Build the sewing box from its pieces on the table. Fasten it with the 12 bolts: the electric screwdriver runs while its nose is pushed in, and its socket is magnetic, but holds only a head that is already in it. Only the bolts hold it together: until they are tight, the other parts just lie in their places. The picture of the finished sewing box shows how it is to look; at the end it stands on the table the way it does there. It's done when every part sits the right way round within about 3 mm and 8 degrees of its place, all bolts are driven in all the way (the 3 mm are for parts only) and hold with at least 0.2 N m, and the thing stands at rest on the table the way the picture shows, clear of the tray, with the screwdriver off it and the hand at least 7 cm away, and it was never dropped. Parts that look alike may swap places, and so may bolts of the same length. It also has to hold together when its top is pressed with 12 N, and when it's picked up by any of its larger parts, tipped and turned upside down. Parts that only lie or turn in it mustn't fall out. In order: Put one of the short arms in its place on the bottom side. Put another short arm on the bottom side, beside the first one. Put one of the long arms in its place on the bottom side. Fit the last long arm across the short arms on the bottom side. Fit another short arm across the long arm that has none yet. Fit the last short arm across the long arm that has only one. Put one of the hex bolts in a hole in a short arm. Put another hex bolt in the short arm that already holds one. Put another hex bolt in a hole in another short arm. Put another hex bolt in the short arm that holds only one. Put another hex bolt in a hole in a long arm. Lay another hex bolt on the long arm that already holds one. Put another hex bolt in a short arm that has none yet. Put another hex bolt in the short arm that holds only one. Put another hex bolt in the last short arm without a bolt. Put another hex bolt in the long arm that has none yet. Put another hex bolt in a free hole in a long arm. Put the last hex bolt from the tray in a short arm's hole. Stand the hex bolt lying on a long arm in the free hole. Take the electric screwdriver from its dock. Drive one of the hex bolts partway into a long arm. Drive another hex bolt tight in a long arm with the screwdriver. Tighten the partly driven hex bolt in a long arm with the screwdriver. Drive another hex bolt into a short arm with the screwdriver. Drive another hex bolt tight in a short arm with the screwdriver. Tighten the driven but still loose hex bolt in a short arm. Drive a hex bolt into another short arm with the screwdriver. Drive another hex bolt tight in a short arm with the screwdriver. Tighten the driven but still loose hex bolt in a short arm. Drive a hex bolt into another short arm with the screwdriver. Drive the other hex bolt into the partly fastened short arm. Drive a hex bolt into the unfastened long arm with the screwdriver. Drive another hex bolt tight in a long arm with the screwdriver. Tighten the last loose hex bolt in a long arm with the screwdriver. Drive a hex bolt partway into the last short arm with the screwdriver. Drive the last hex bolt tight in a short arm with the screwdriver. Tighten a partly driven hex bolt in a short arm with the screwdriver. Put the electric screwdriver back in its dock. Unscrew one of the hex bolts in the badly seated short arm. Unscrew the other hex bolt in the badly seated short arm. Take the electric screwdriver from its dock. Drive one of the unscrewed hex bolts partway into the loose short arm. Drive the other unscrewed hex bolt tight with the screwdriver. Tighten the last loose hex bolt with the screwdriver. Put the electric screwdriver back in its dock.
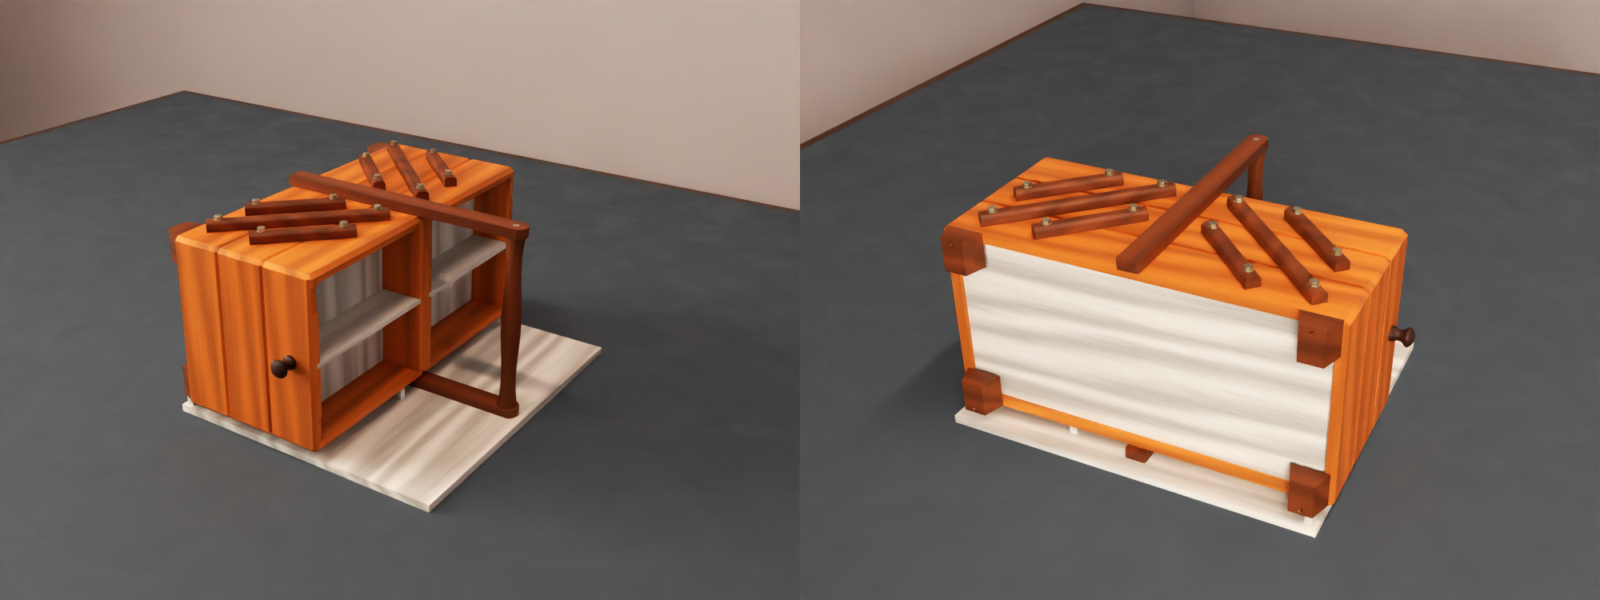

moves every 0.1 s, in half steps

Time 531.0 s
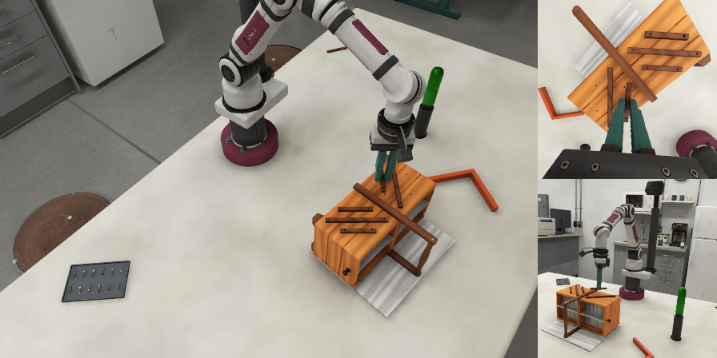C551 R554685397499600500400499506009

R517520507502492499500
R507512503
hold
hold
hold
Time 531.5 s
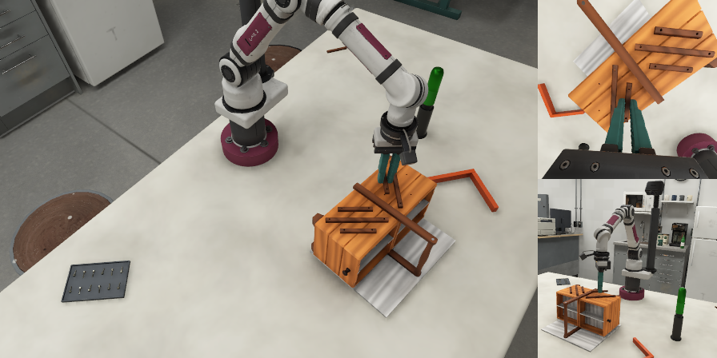C551 R555687397500600500400500504009

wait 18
R500502500
R500506500
R500510503501500502500
R500514503
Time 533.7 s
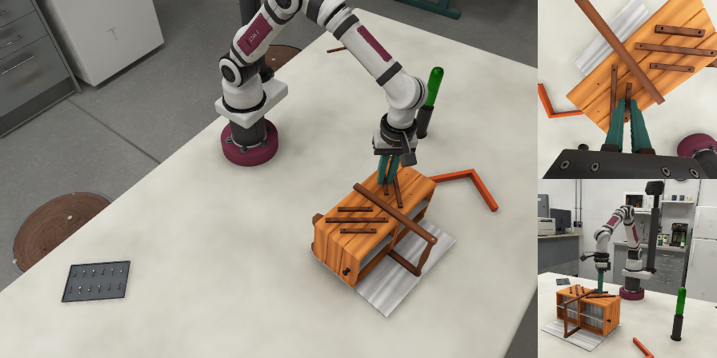C551 R555689397499600500400499504009

R500514503
R498510501
R500508500
R500504500
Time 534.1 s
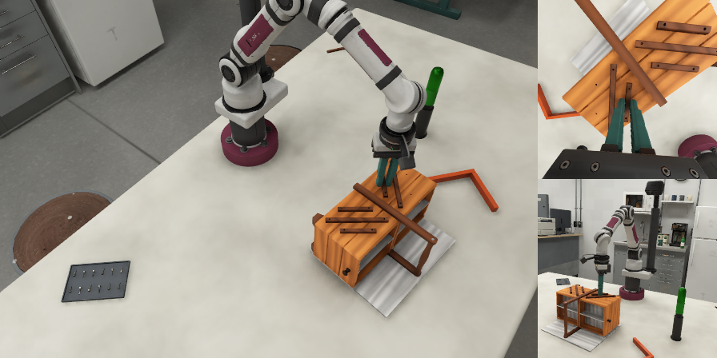C551 R555691398499600500400499504009

hold
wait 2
R500500500500500500515
R500500500500500500507
hold
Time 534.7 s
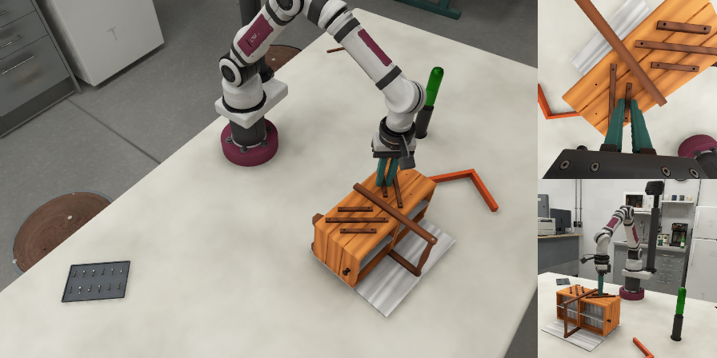C551 R555691398499600500400499504017

hold
hold
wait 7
R500498500
R500492500
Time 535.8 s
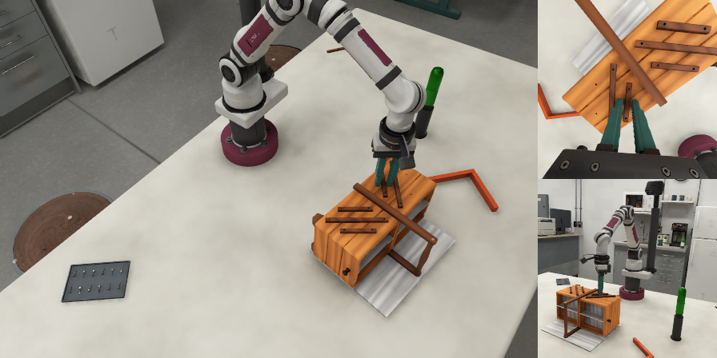C551 R555691398499600500400499504016

R500486500
R502478503500498500514
R509472516499494498500
R517468534499490498500
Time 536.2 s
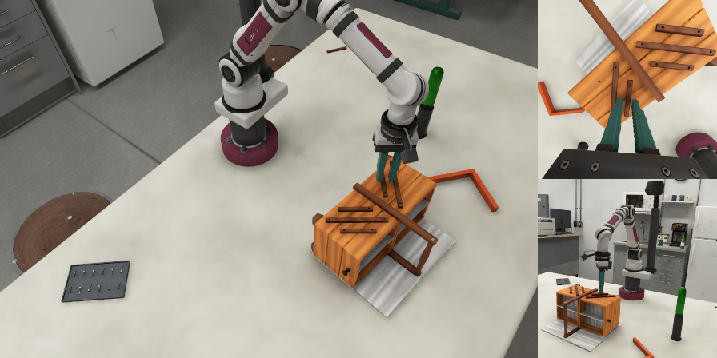C551 R556686399500600500400500502017

R524472554499484498500
R528480569500478500500
R529490585501472502500
R529498595502470503500
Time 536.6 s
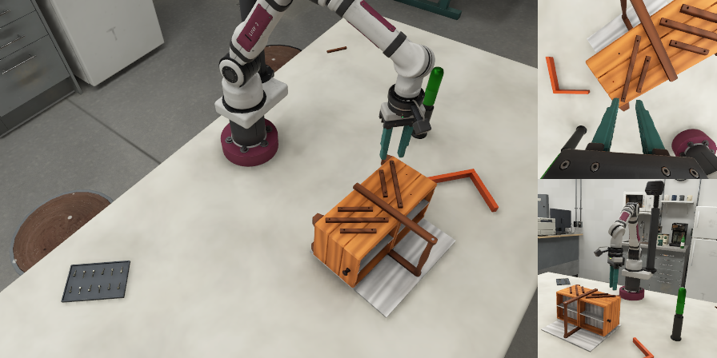C551 R561682411500600499401500489030

R525502600505468504500
R522504602506468505500
R521506604505466506500
R518510603504466505500
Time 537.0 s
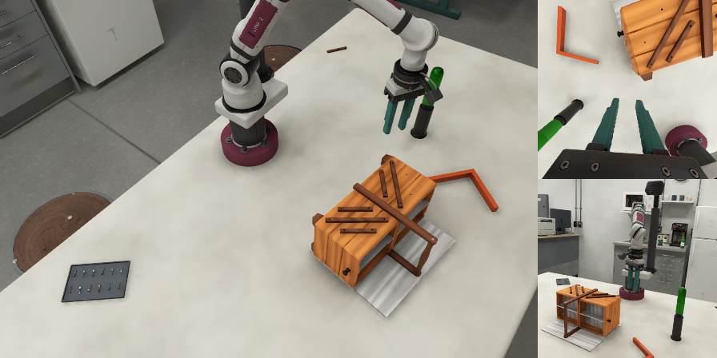C551 R567682435496600500407496463030

R512512605504466505500
R507512606505466506500
R507512606505466506500
R511514603504466505500
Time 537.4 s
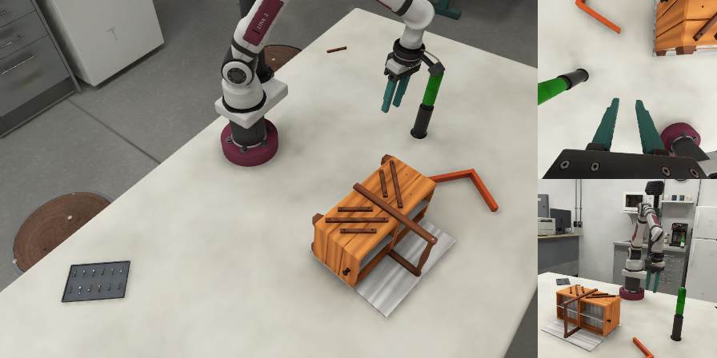C551 R569685457491600499420492441030

R512518602504466505500
R512520605505466504500
R512518605504468502500
R509520605502468503500
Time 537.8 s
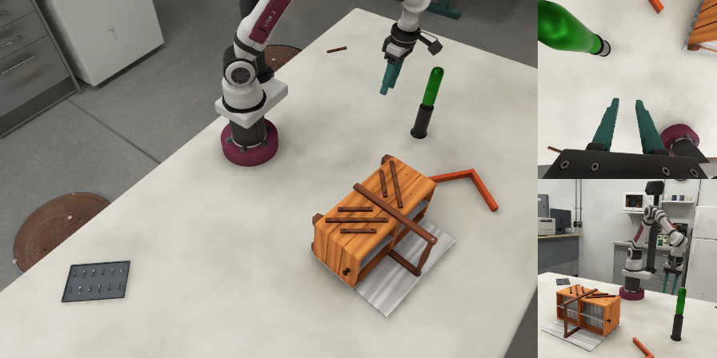C551 R572688479489599497437491423030

R506524604502468503500
R503524604503468500500
R503524604504470499500
R503524604504470499500
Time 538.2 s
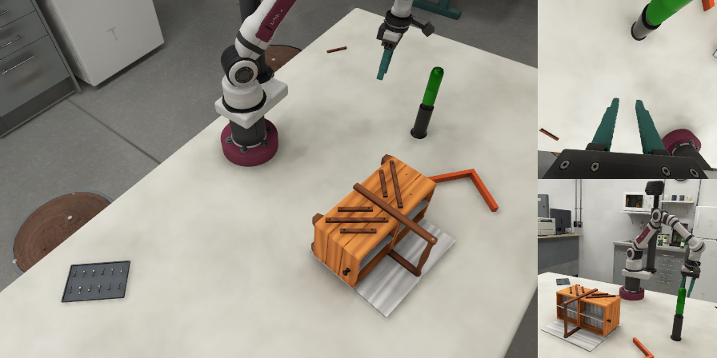C551 R573693502488599495456490411030

R501522600504470499500
R495522600503472498500
R494522601505474496500
R491522603505474496500
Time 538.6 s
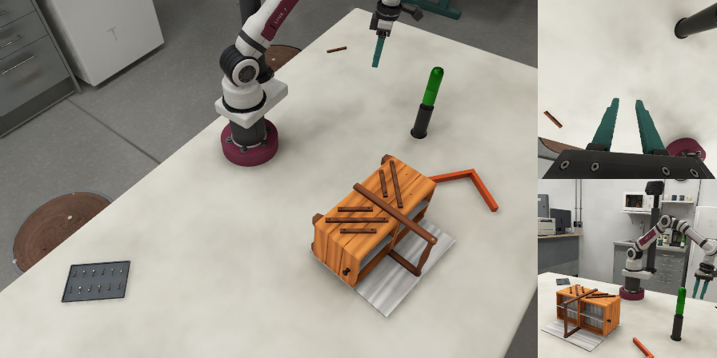C551 R572698523490599493476491403030

R487522608505474496500
R484522608505474496500
R482524604505474496500
R478524602506476495500
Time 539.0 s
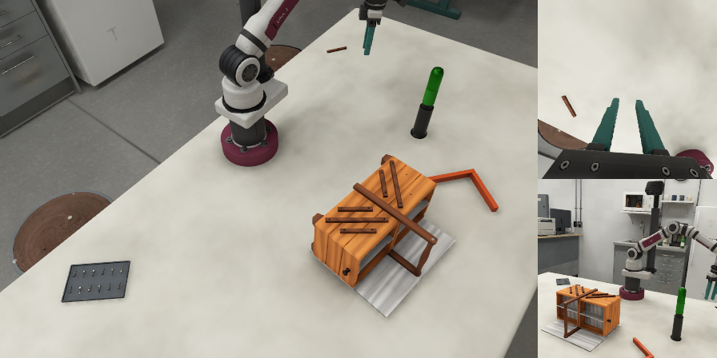C551 R569702546493600493495492400030

R472524602508476497500
R467526601508476497500
R463530596508478494500
R460534591508478494500
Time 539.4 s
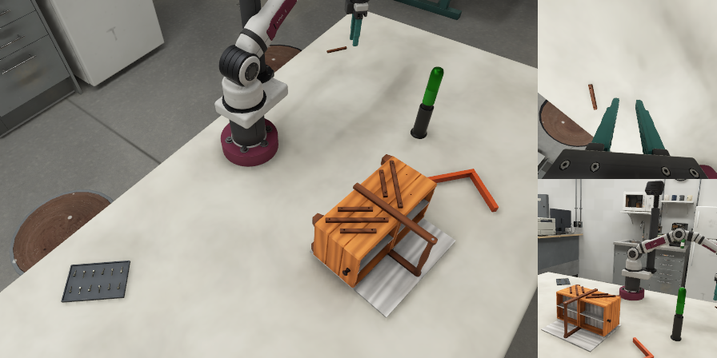C551 R561708567497600495512496401030

R460540585508480497500
R463544576506482498500
R472544557504486499500
R481540538504490499500
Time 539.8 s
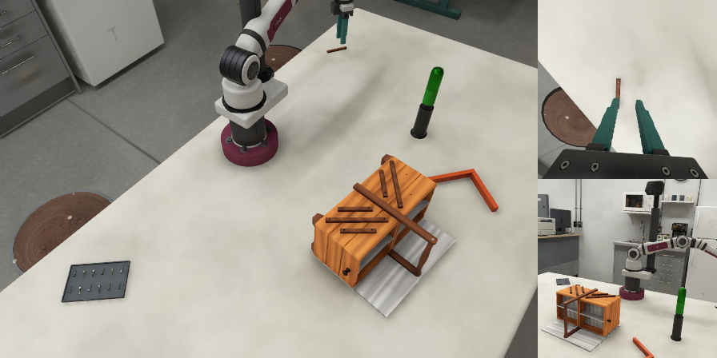C551 R554717582499600498525498403030

R488530521
R496518508
hold
R500504500
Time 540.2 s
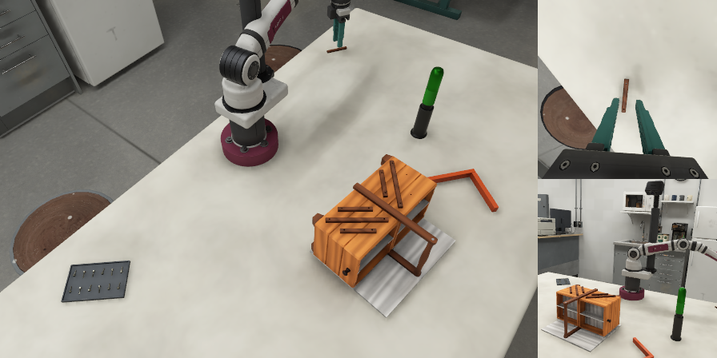C551 R552721585499600499527499404030

hold
R500500500
hold
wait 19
R500508503
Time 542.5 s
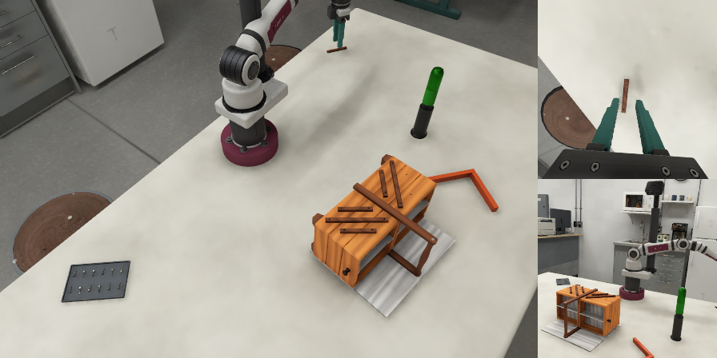C551 R552721585499600499527500404030

R499518506500500500492
R500526507
R503532508
R501530504
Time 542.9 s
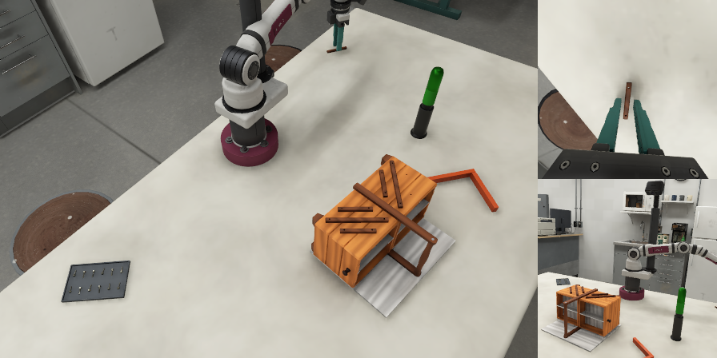C551 R552727586499600499527499404022

R498520501
R500508500
hold
hold
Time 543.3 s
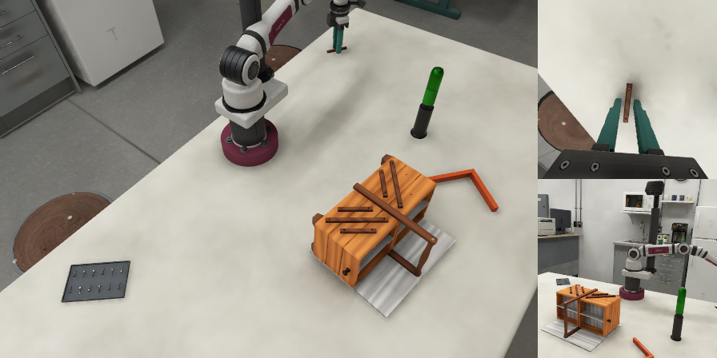C551 R552729586499600499527500404022

R500500500500502500485
hold
hold
hold
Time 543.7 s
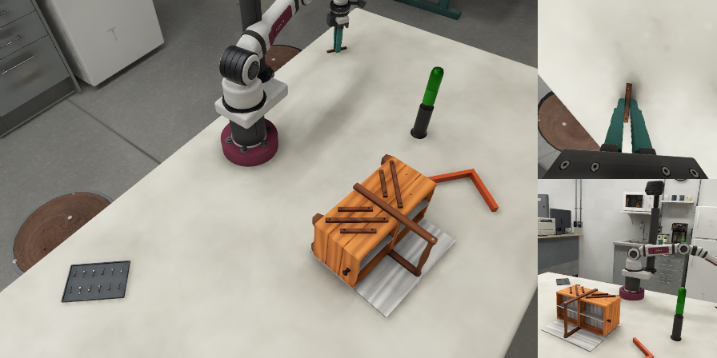C551 R552729586499600499526500403009

hold
hold
R500500500500500500496
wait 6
R500498500
R500494500
R503484498
R507476493500502500500
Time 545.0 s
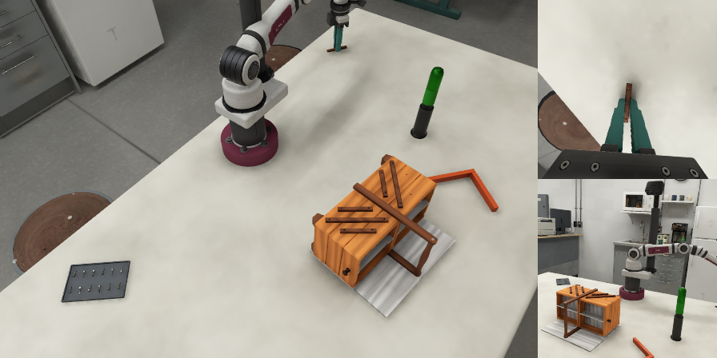C551 R552727586499600499526500404009

R514468475498506501500
R524462458498510501500
R534456438497514502500
R541456421492518503500
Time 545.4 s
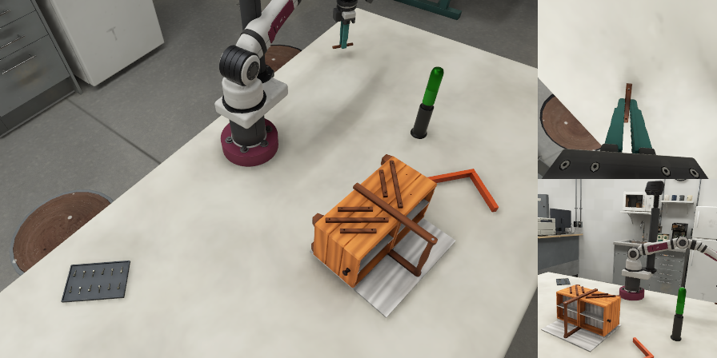C551 R556721580499600500521500402009

R546456413492522503500
R546458410494524505500
R541460404492526506500
R535464398492526506500
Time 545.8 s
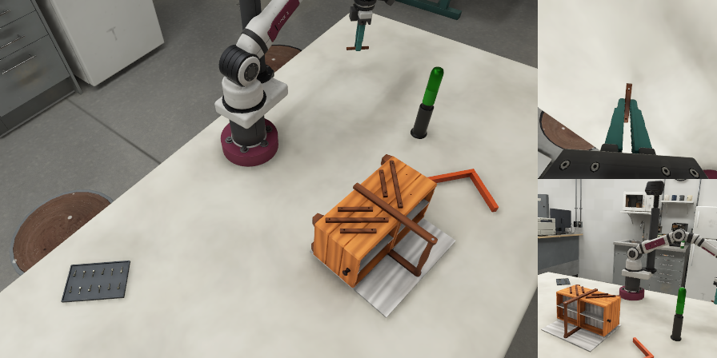C551 R567710558495600496502496400009

R528466396494526505500
R524470394494526505500
R522474393494528505500
R521478396494528505500
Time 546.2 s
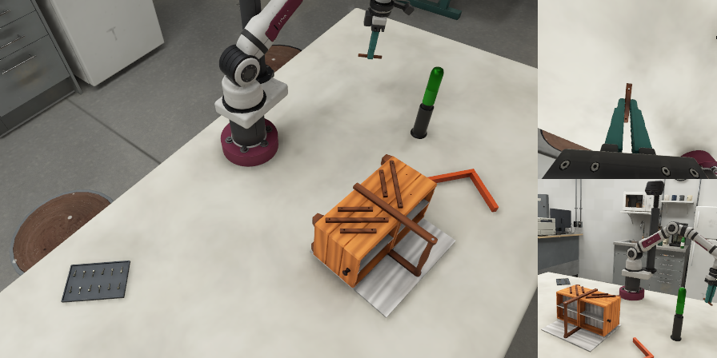C551 R573704536491599495483494402009

R522478393495528504500
R523476392495528504500
R520474394495530504500
R517472397497532502500
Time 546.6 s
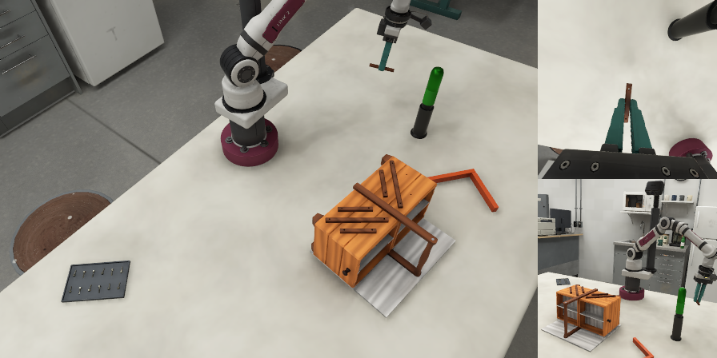C551 R577699514488599496463491408009

R513470395498532501500
R509470393497532500500
R506470392497532500500
R506472392497532500500
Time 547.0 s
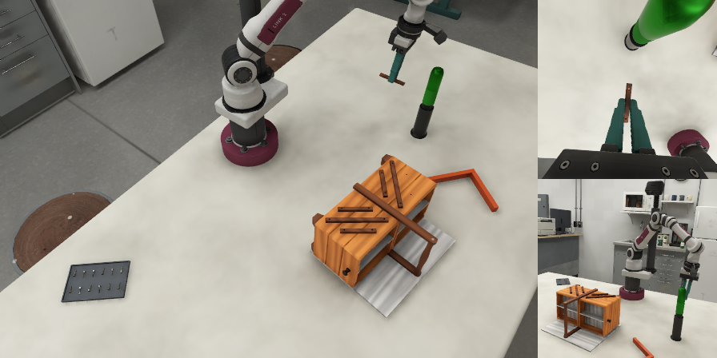C551 R579692491487599499442492419009

R504474393497534500500
R504474396496534498500
R501478396498534497500
R500482394498534497500
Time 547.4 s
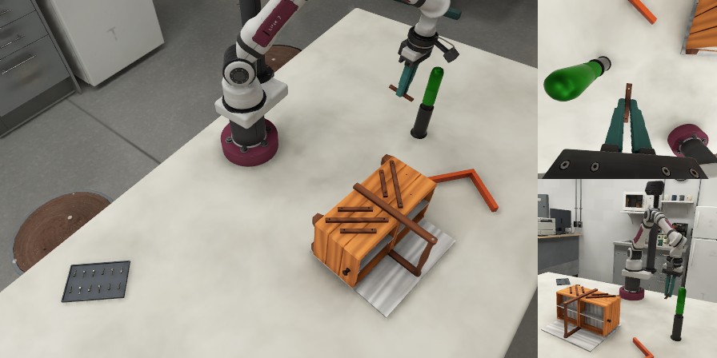C551 R580687468489599502424493436009

R498482391496534495500
R495480387495534494500
R495482387496534495500
R496484389496532495500
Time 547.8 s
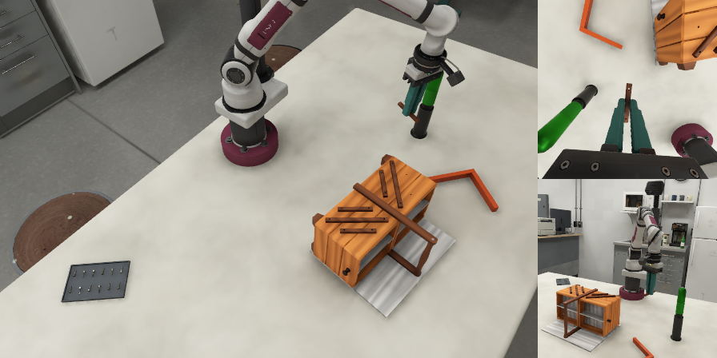C551 R579684448493600503411495454009

R494488389495532494500
R489490389495532494500
R485494390495532496500
R479500389495532496500
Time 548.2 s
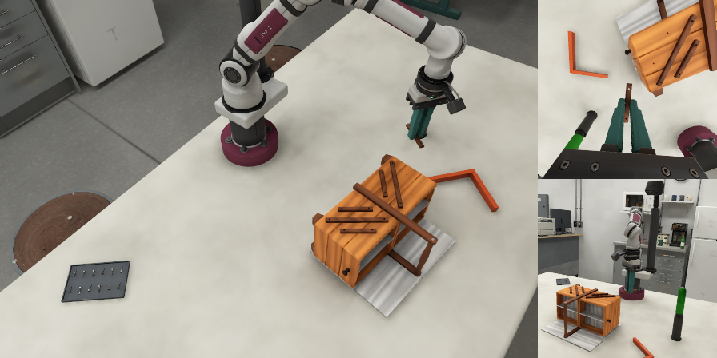C551 R577681422498600503402499479009

R476506392495530496500
R476512399496528498500
R479520419497522500500
R481524442498516501500
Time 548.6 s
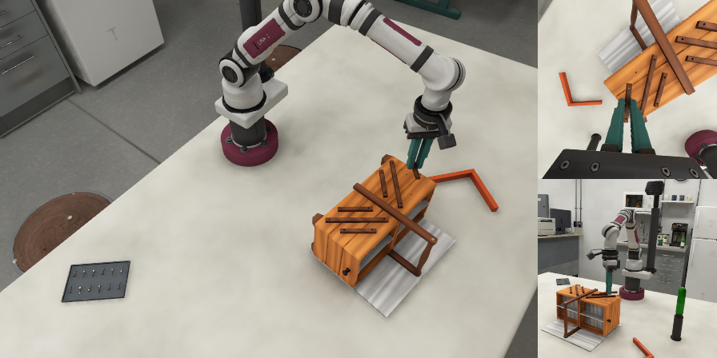C551 R572683401500600502400500499009

R487522465498510501500
R492516481
R495510494
hold
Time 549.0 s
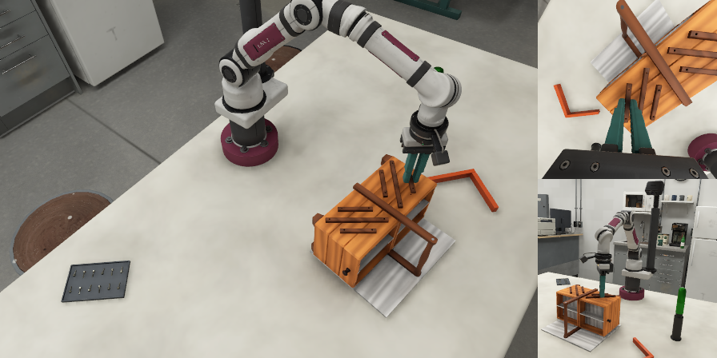C551 R570687397500600501400500504009

R500500500
hold
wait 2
R500500500500502500500
hold
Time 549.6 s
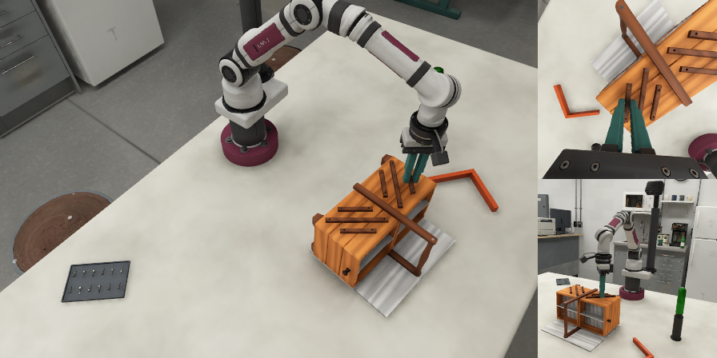C551 R570687397500600501400500504009

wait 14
R500502500
R500506500
R501510502
R503514500
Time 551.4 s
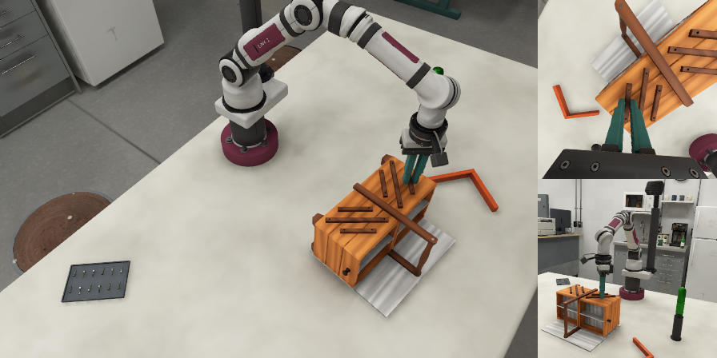C551 R570688397500600501400500504009

R504514499
R503510500
R500506500
hold
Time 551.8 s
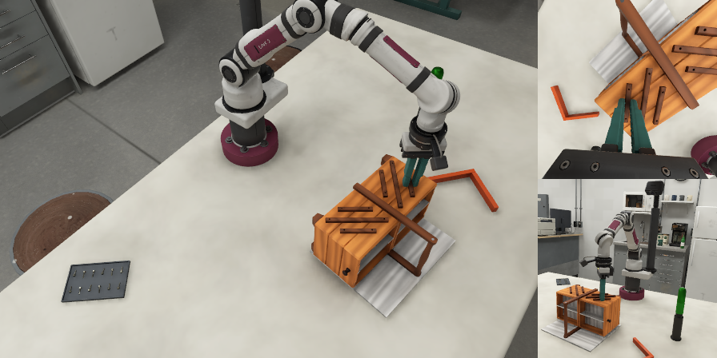C551 R570690397500600501400500504009

hold
R500500500
hold
R500500500500500500515
R500500500500500500507
hold
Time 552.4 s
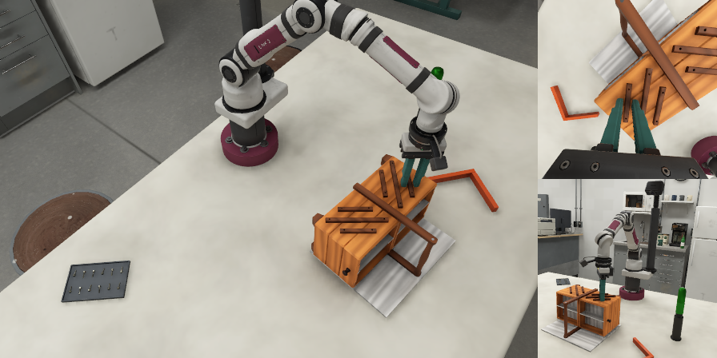C551 R570691397500600501400500504016

hold
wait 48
R500496500
R498492501
R498484501
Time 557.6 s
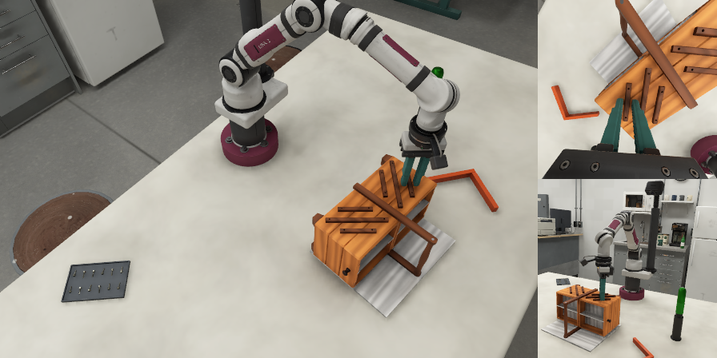C551 R570689397500600501400500504016

R495478494499502498494
R490472483499508496500
R478470466500518493500
R463470448502526489500
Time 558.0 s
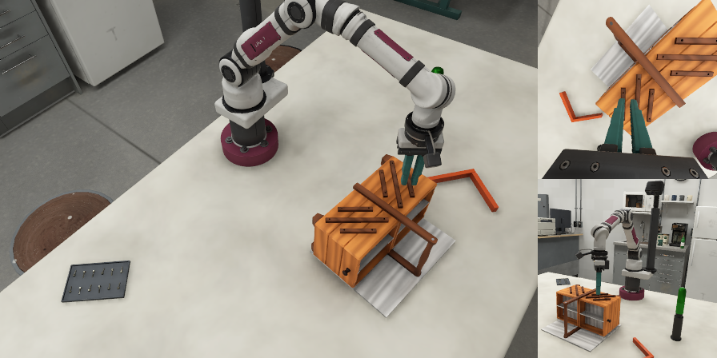C551 R566683391504600500401504514009

R449478433502534486500
R438488424502538486500
R433498420503542488500
R433504420503544488500
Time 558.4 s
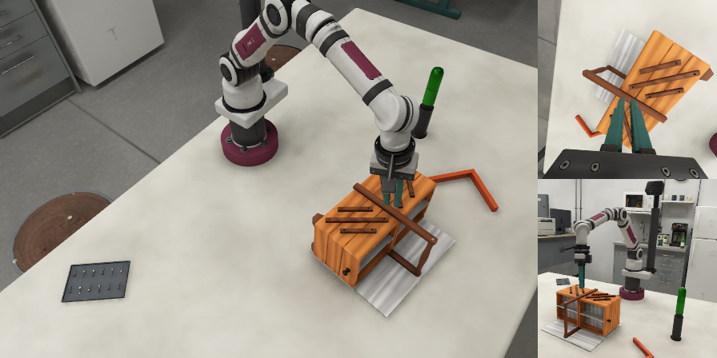C551 R555681377514599501408513538009

R429508423503544488500
R425506426505542489500
R418506431503542490500
R414508436502542489500
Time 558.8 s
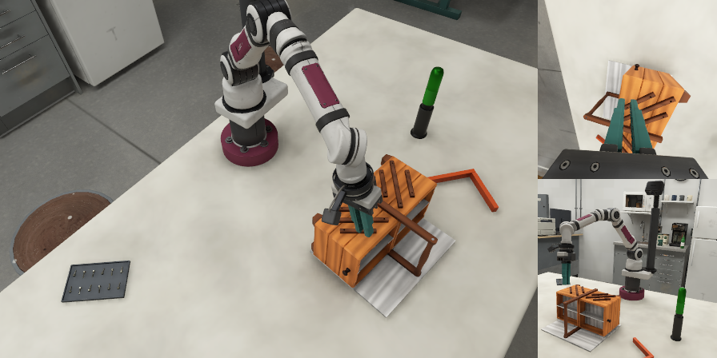C551 R536683360524597498429519568009

R412510443502544489500
R408512448503544490500
R405516450503542490500
R406518455502542489500
